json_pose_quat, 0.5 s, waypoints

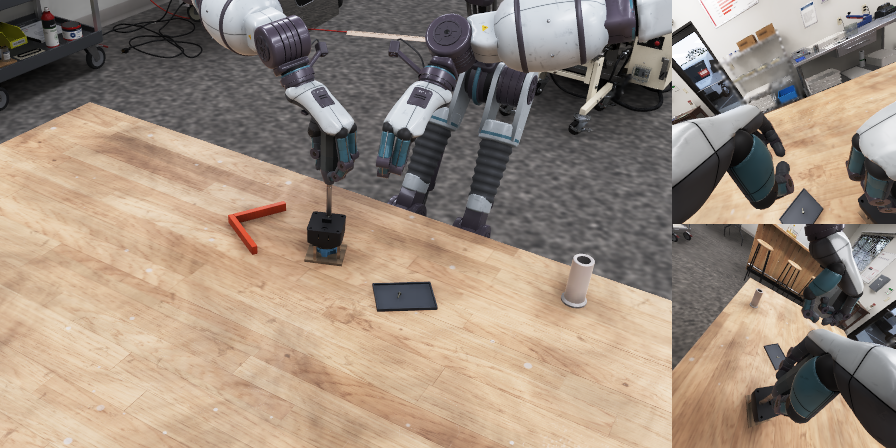R 657 -1 953, 0 -1 -100, 26 97 -1, 25, tips 21 33 153, 33 78 154, 8 78 154. L 711 154 1013, 19 -12 -98, -97 -19 -16, 2, tips 24 -42 133, 27 -74 136, 9 -54 93. Base. Camera 1772 676 1699, -71 -42 -56, -52 85 3
{"right": {"position": [0.657, -0.001, 0.953], "rotation": [0.000, 0.129, 0.992, -0.006], "gripper": 0.025, "thumb": [0.021, 0.033, 0.153], "index": [0.033, 0.078, 0.154], "middle": [0.008, 0.078, 0.154]}, "left": {"position": [0.711, 0.154, 1.013], "rotation": [0.016, -0.762, 0.638, -0.110], "gripper": 0.002, "thumb": [0.024, -0.042, 0.133], "index": [0.027, -0.074, 0.136], "middle": [0.009, -0.054, 0.093]}, "base": [0.000, 0.000, 0.000]}

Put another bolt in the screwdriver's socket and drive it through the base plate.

{"right": {"position": [0.657, -0.002, 0.938], "rotation": [-0.001, 0.129, 0.992, -0.007], "gripper": 0.010, "thumb": [0.025, 0.067, 0.141], "index": [0.031, 0.063, 0.149], "middle": [0.008, 0.064, 0.148]}, "left": {"position": [0.713, 0.154, 1.013], "thumb": [0.024, -0.043, 0.133]}}
